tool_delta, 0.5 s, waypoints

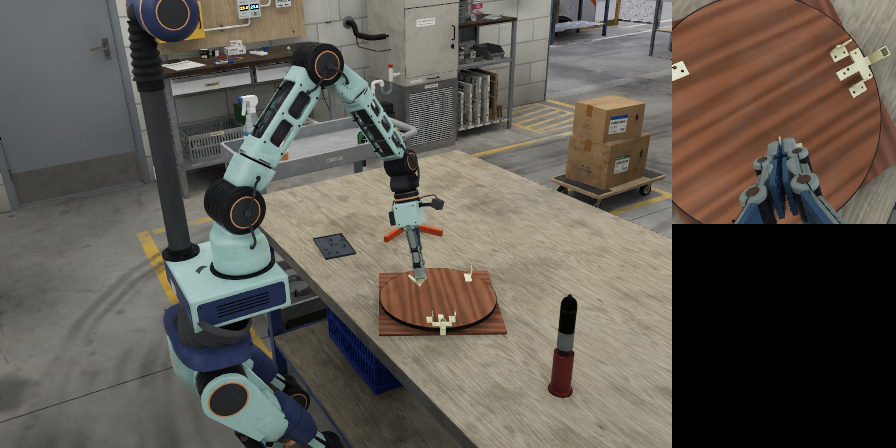R 166 800 1439, 12 94 -33, -28 -29 -92, 0. Base. Camera 1635, -3 41 91, 100 6 0

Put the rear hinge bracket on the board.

R515481498503535524500 B500500500
